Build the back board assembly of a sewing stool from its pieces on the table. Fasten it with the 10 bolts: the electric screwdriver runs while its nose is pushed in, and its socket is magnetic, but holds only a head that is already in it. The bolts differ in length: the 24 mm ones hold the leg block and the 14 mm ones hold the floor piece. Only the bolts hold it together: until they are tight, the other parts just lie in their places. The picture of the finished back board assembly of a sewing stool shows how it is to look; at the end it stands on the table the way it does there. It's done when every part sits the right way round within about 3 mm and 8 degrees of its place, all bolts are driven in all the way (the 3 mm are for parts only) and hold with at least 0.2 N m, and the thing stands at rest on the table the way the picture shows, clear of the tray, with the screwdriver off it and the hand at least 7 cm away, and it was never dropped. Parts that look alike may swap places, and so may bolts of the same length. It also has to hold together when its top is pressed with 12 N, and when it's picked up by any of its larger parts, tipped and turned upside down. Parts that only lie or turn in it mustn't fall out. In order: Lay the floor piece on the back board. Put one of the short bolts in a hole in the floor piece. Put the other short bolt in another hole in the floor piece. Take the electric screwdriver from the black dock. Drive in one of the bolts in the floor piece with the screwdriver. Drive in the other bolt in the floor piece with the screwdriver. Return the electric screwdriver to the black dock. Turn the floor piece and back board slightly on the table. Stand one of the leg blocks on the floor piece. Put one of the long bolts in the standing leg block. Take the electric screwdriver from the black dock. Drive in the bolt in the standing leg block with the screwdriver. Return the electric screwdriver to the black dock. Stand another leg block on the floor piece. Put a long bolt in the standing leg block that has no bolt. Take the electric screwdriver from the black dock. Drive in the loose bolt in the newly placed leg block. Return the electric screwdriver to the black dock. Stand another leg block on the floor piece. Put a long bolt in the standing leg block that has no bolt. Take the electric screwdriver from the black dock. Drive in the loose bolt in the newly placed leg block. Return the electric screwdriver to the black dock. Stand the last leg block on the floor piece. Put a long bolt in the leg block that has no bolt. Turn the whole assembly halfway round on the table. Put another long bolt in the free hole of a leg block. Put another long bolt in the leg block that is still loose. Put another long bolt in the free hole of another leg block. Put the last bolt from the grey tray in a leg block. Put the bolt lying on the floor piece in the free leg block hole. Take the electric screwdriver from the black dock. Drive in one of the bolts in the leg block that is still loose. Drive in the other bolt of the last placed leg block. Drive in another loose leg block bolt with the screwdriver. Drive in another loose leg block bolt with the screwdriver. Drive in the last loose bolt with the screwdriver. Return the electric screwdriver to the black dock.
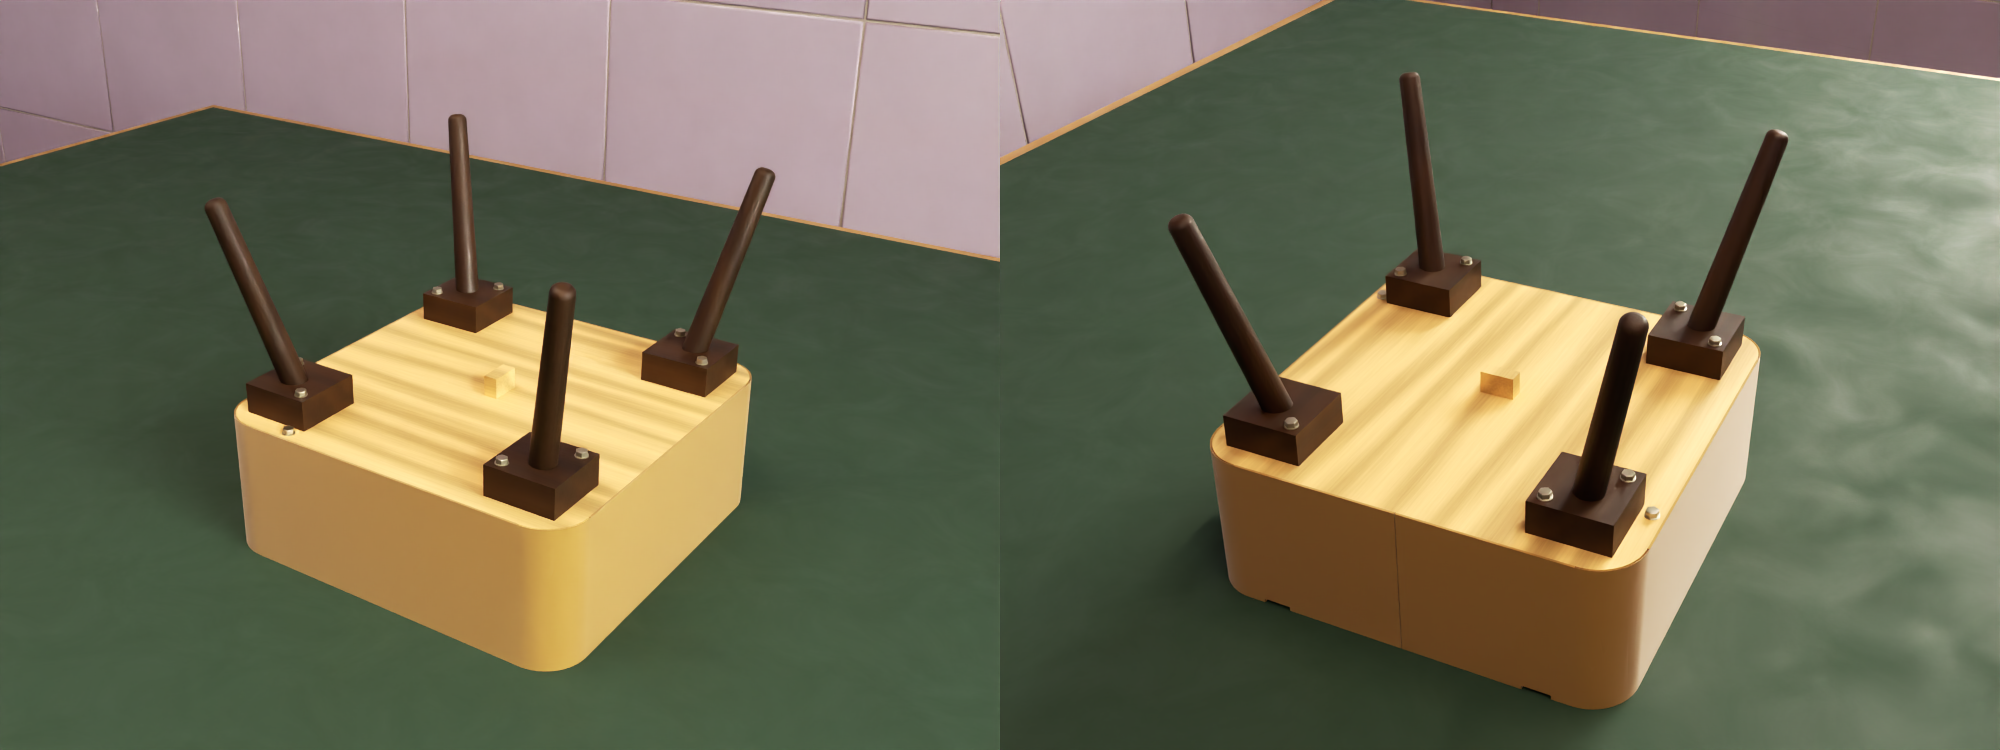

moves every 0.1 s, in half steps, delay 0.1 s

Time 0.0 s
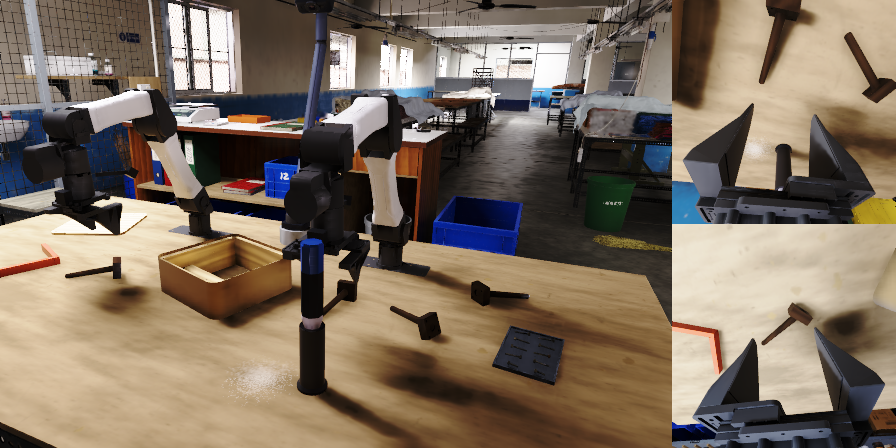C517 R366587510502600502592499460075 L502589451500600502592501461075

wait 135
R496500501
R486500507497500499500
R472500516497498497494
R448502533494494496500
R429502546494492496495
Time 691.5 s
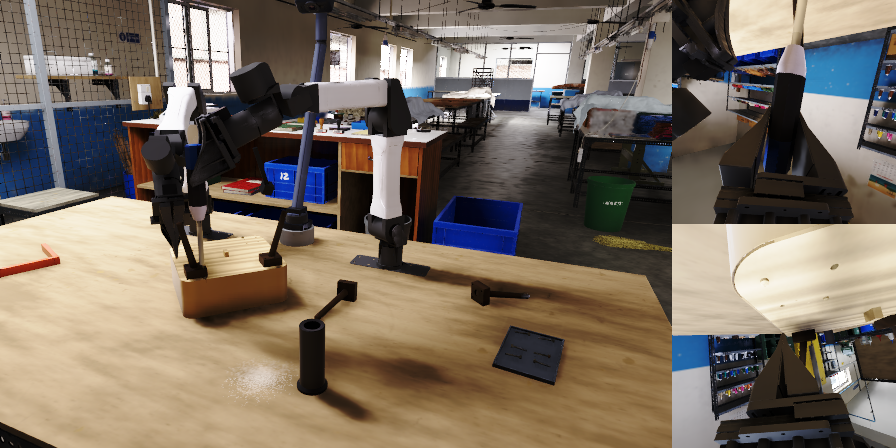C517 R419588479532563429591500541000 L433544462415540464537496407034

L500482513498500507500
L496480512498502507500
L486476507496502508500
L482474502494500508500
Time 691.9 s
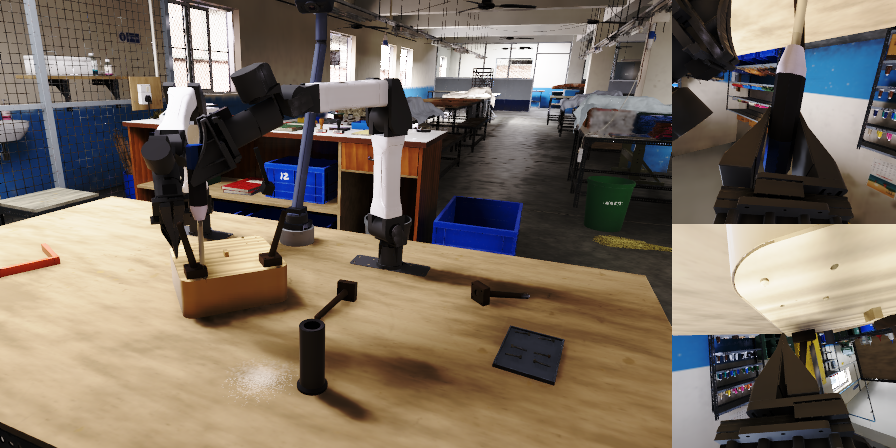C517 R419588479532563429591500541000 L433544463415540465537497407034

L482470496493500509500
L483470489493498509500
L489470481492498507500
L496474476
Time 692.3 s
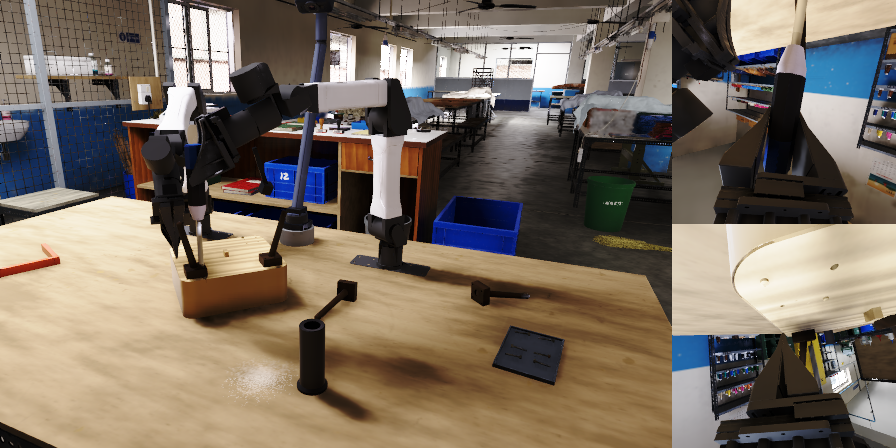C517 R419588479532563429591500541000 L432544462416540464538496408034

L500476481491500505500
L505480483493498505500
L510484492497498503500
L511486502499500503500
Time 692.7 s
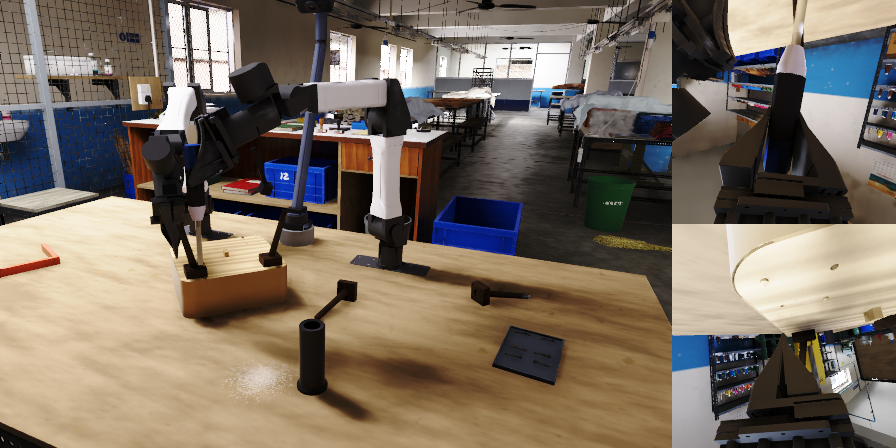C517 R419588479532563429591500541000 L433544461416540464538496408034

L508486510499502503500
L503484514499502504500
L498480511498502507500
L494476506
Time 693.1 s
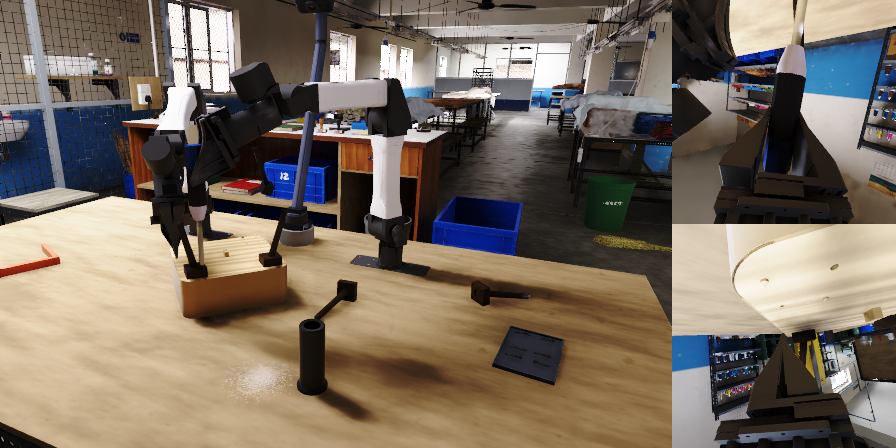C517 R419588479532563429591500541000 L433544462416540465537496407034

L494478500496500508500
L494480496496498506500
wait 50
L496482499
L502486506499500504500
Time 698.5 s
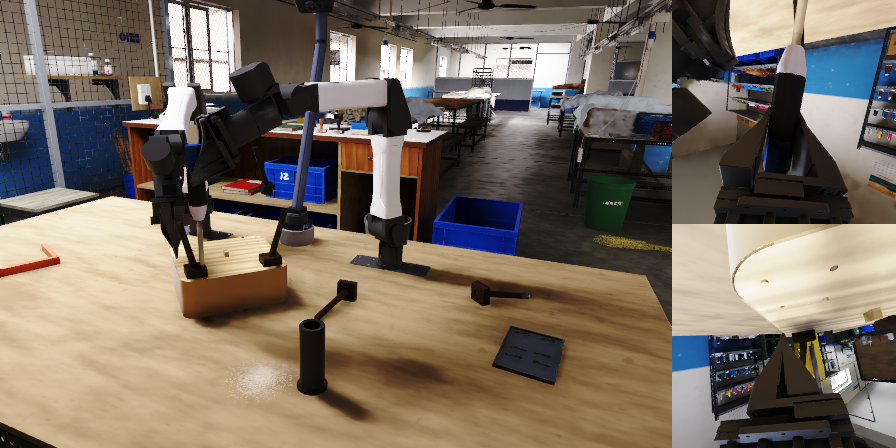C517 R419588479532563429591500541000 L433544462416540464537496407034

L503488509
L504488511
L502486512
L498484513500502506500
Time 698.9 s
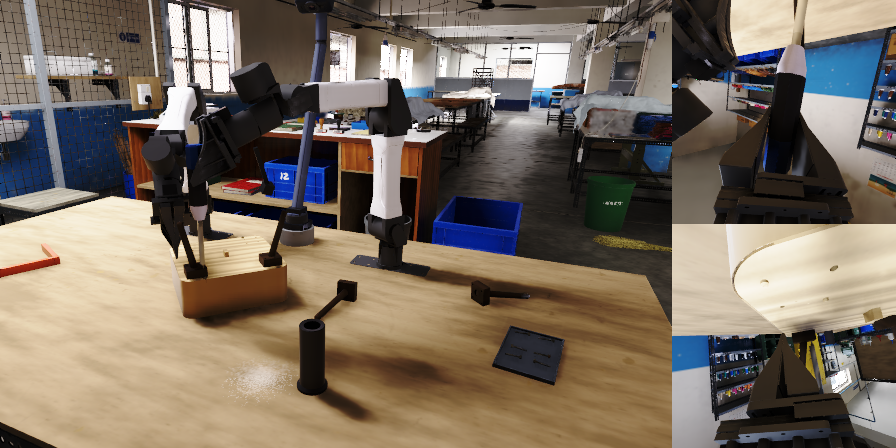C517 R419588479532563429591500541000 L433544463416540464537496407034

L492478507496502508500
L486472496493500511500
L487470488491498510500
L493470481
